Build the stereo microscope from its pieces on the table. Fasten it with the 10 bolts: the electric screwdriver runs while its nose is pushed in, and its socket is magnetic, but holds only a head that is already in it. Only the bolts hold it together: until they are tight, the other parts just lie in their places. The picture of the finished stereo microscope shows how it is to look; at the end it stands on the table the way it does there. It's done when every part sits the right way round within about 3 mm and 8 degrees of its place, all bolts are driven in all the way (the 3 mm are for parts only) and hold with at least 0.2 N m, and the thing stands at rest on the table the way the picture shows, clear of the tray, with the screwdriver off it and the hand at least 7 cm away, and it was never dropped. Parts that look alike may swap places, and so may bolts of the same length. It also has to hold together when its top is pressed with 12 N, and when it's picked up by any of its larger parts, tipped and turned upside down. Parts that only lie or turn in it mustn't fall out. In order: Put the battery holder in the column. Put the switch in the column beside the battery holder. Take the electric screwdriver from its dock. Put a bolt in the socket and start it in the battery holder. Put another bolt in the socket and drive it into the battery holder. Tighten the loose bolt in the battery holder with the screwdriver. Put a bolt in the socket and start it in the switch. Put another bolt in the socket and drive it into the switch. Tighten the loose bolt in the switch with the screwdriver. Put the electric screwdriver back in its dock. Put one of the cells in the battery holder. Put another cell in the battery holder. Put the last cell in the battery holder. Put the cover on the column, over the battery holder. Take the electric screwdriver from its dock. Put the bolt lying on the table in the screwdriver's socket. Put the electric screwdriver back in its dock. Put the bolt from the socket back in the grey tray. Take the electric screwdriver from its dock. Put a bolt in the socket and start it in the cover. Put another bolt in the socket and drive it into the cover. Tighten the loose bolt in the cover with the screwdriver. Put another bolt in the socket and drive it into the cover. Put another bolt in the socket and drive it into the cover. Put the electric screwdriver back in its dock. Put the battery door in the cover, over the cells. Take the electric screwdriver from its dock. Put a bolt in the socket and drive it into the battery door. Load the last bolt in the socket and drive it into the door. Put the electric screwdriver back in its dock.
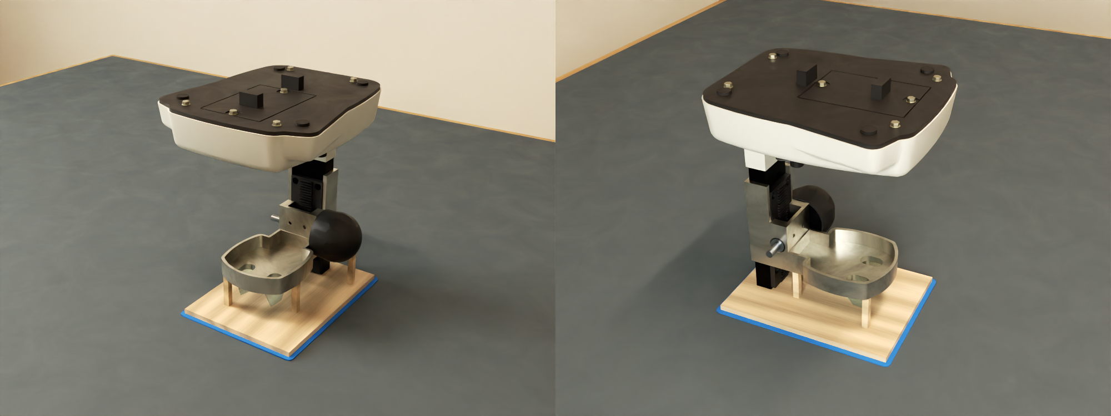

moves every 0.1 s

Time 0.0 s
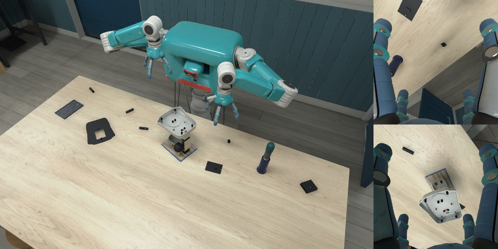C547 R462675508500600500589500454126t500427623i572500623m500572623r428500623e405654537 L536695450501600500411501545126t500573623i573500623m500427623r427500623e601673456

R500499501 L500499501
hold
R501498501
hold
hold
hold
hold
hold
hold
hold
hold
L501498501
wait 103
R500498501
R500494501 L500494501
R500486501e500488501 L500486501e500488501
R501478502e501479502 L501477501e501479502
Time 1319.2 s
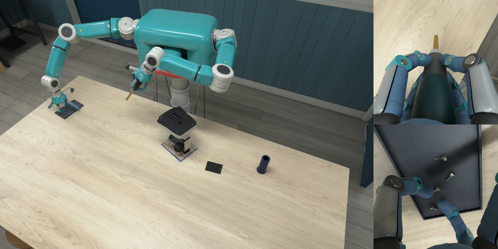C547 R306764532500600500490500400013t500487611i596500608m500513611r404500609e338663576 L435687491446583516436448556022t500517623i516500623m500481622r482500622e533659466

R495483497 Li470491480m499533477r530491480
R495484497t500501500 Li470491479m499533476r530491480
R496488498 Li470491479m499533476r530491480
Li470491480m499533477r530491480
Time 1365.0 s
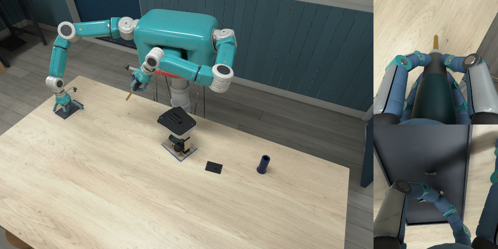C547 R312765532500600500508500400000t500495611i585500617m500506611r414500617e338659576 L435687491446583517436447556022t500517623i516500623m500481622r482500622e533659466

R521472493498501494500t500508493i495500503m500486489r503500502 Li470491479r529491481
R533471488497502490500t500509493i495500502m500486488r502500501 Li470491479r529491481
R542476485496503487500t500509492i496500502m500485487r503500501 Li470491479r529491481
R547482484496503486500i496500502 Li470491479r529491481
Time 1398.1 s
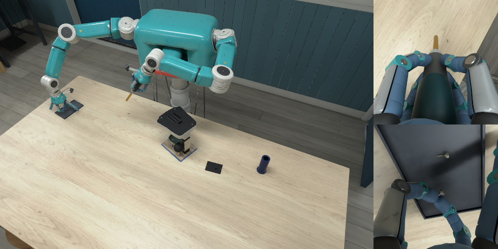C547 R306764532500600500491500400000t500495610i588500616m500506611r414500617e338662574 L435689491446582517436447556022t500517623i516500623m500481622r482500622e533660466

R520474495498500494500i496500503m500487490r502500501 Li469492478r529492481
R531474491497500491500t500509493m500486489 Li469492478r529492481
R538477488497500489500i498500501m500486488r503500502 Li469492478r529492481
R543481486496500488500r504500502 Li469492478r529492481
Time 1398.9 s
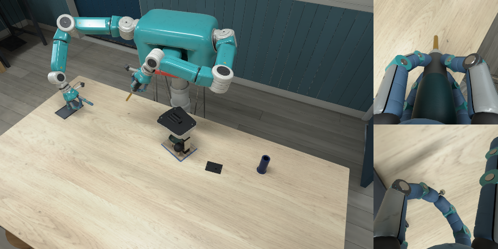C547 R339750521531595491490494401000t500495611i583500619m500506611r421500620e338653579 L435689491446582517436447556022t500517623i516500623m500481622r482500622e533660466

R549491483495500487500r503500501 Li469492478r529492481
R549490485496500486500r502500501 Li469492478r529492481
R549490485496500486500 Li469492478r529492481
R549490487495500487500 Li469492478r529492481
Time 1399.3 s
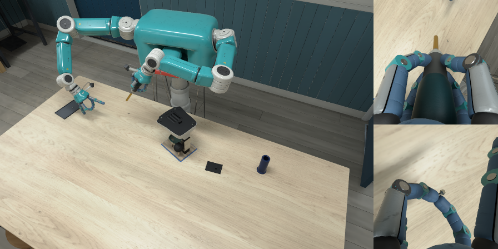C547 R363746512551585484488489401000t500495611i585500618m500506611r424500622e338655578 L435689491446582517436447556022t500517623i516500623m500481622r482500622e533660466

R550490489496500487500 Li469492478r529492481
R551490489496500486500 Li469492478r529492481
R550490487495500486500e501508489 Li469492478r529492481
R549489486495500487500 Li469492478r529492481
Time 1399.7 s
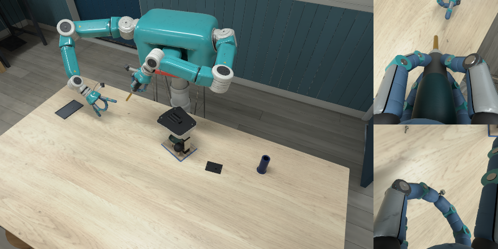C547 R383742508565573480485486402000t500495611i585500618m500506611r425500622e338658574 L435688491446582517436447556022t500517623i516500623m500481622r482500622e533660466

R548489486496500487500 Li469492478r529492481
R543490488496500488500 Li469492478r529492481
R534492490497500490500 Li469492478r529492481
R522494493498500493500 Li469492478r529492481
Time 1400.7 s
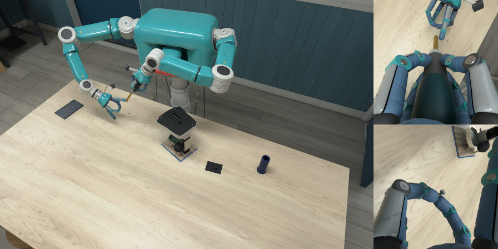C547 R404738501578557476482484403000t500495611i585500618m500506611r425500622e339665568 L435689491446582517436447556022t500517623i516500623m500481622r482500622e533660466

Rt500513488m500480480 L494507503i469492478r529492481
Rt500514488m500479480 L488515504i469492478r529492481
Rm500479479 L481523506i469492478r529492481
L479527506i469492478m500532479r529492481
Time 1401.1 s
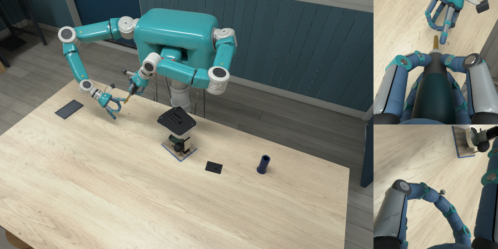C547 R404738501578558476482484403000t500495611i585500618m500506611r425500622e339665568 L431694492446582517436447556022t500517623i516500623m500481622r482500622e528663467

L482524507i469492478r529492481
Rt500513487 L487517506i469492478m500532478r529492481
L493510504i469492478m500533477r529492481
L497504503i469492478r529492481
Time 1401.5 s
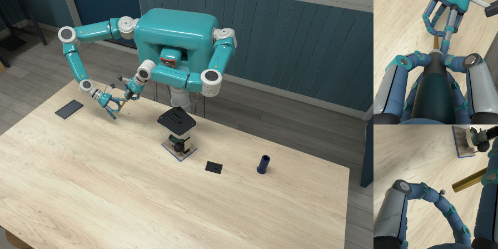C547 R404738501578558476482484403000t500496611i585500618m500506611r425500622e339665568 L423705494446582517436447556022t500517623i516500623m500481622r482500622e523668469

L499500502i469492478r529492481
L500498501i469492478r529492481
Li469492478r529492481
Li469492478r529492481
Li469492478r529492481
Li469492478r529492481
Li469492478r529492481
Li469492478r529492481
Li469492478r529492481
Li469492478r529492481
Li469492478r529492481
Li469492478r529492481
Li469492478r529492481
Li469492478r529492481
Li469492478r529492481
Li469492478r529492481
Li469492478r529492481
Li469492478r529492481
R500497501 L501497501i469492478r529492481
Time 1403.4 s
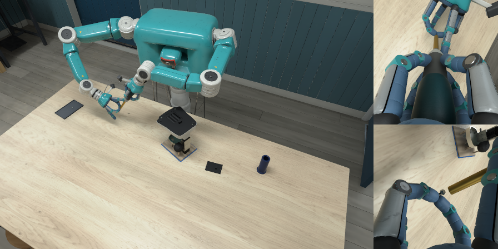C547 R404738501578558476482484403000t500496611i585500618m500506611r425500622e339665568 L423705494446582517436447556022t500517623i516500623m500481622r482500622e523668469

R499497501 L502496501i469492478r529492481
R495495502 L505492500i469492478r529492481
R489492503 L509485498i469492478r529492481
R478492507501500503500 L514477495i469492478r529492481
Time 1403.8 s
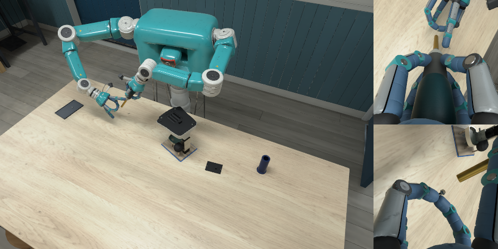C547 R400736502578558476482484403000t500496611i585500618m500506611r425500622e339663570 L426702493446582517436447556022t500517623i516500623m500481622r482500622e524667468

R466496511502500508500 L520469494i469492478r529492481
R457502515503500512500 L522466495i469492478r529492481
R452506517504500514500 L519470497i469492478r529492481
R450509518505500515500 L513479498i469492478r529492481
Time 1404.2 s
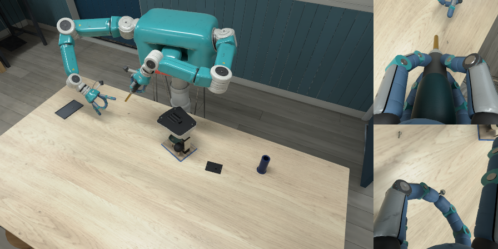C547 R380739508566572479485485402000t500496611i585500618m500506611r425500622e338656576 L434689491446582516436447556022t500517623i516500623m500481622r482500622e532661466

R451509518505500516500 L507488499i469492478r529492481
R452510517505500515500 Li469492478r529492481
R451510517505500515500 Li469492478r529492481
R451511519505500516500 Li469492478r529492481
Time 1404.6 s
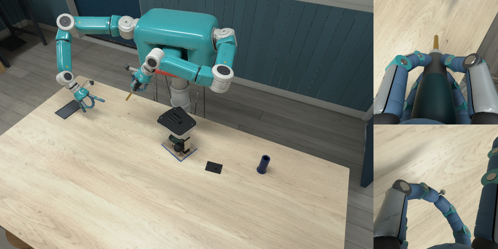C547 R361744515550585484487489401000t500496611i585500618m500506611r425500622e338653579 L435688491446582517436447556022t500517623i516500623m500481622r482500622e533659466

R451509519505500516500 L500498501i469492478r529492481
R451509519505500515500 Li469492478r529492481
R452510520505500515500 Li469492478r529492481
R452511520505500516500 Li469492478r529492481
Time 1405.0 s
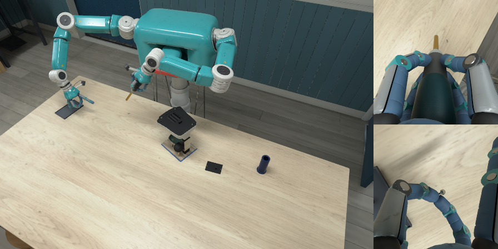C547 R339749523530595491489494401000t500496611i585500618m500506611r425500622e338651582 L435688491446582517436447556022t500517623i516500623m500481622r482500622e533659466

R450510518505500516500 Li469492478r529492481
R451513517505500515500 Li469492478r529492481
R455519517504500514500 Li469492478r529492481
R463522515503500512500 Li469492478r529492481
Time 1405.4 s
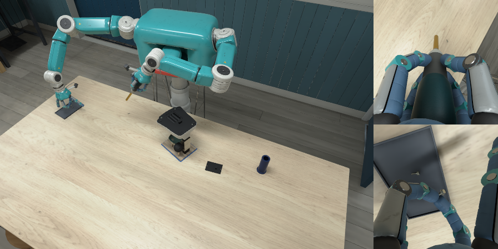C547 R316757531506600498490499400000t500496611i585500618m500506611r425500622e338654580 L435688491446582517436447556022t500517623i516500623m500481622r482500622e533659466

R475520510502500508500 Li469492478r529492481
R487516505501500504500 Li469492478r529492481
R495513502 Li469492478r529492481
R499509501500500501500 Li469492478r529492481
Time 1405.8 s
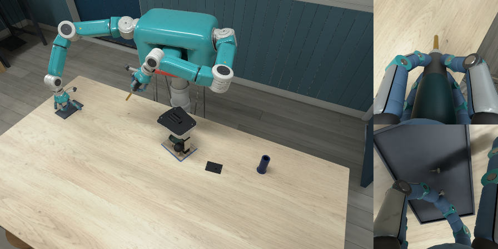C547 R310765533500600500490500400000t500496611i585500618m500506611r425500622e338660577 L435688491446582517436447556022t500517623i516500623m500481622r482500622e533659466

R501507501 Li469492478r529492481
R500504501 Li469492478r529492481
Li469492478r529492481
Li469492478r529492481
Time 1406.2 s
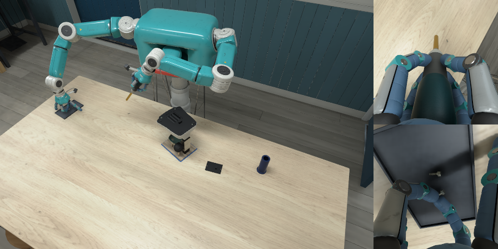C547 R310766533499600500490500400000t500496611i585500618m500506611r424500622e338661576 L435688491446582517436447556022t500517623i516500623m500481622r482500622e533659466

Li469492478r529492481
Li469492478r529492481
Li469492478r529492481
Rt500510491m500484486 Li469492478r529492481
Rt500503498m500495497 Li469492478r529492481
Rt500499500m500501500 Li469492478r529492481
Rt500497500m500502500 Li469492478r529492481
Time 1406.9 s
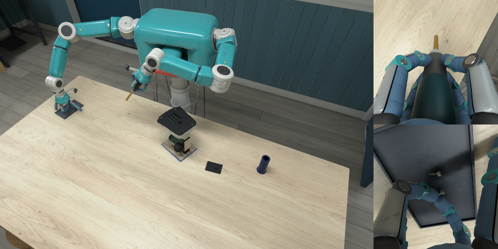C547 R310766533499600500490500400000t500495611i585500618m500506611r424500622e338661576 L435688491446582517436447556022t500517623i516500623m500481622r482500622e533659466

Rt500496500m500504500 Li469492478r529492481
Rt500494500m500505500r499500499 Li469492478r529492481
Rt500494500i505500496m500505500r491500495 Li469492478r529492481
Rr484500491 Li469492478r529492481
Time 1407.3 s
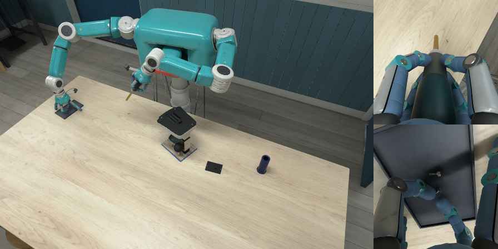C547 R310766533499600500490500400006t500490611i585500618m500510611r424500621e338661576 L435688491446582517436447556022t500517623i516500623m500481622r482500622e533659466

Ri509500493r485500491 Li469492478r529492481
Ri509500493r484500488 Li469492478r529492481
Ri507500495m500501500r492500493 Li469492478r529492481
Rr495500496 Li469492478r529492481
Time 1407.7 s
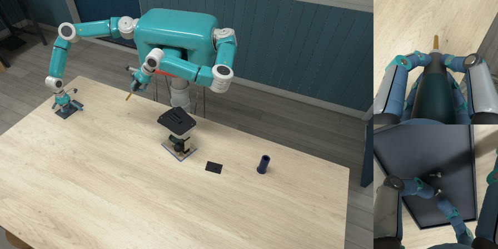C547 R310767533500600500490500400012t500487611i593500612m500512611r405500609e338661576 L435688491446582517436447556022t500517623i516500623m500481622r482500622e533659466

Ri504500497 Li469492478r529492481
R500498501 Li469492478r529492481
R500497501 Li469492478r529492481
R499494501 Li469492478r529492481
R499490500i502500498 Li469492478r529492481
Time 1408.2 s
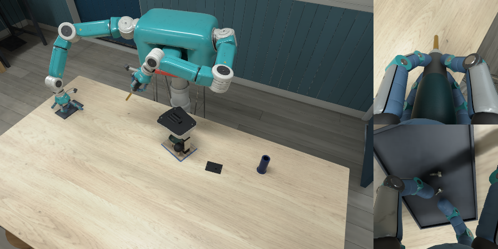C547 R310766533500600500490500400012t500487611i595500610m500513611r404500608e338661576 L435688491446582517436447556022t500517623i516500623m500481622r482500622e533659466

R498486499 Li469492478r529492481
R496484498 Li469492478r529492481
R495485497 Lt500479488i469492478r529492481
R495487496 Li469492478r529492481
